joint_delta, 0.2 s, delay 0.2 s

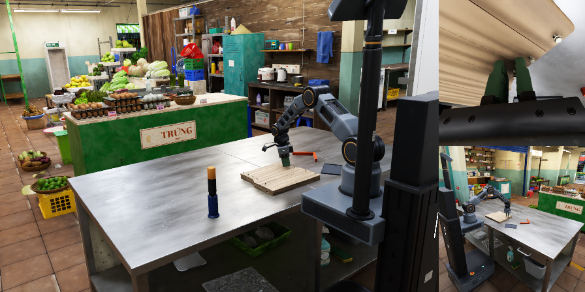R joints 8 51 81 -11 54 132, 573 -99 805, -12 -14 -98, 74 -68 1, 14. Torso joints 455. Base. Camera -700 1111 1415, 81 -51 -28, -54 -84 -4

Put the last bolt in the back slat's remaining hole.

R579482502596454371512 B500500500
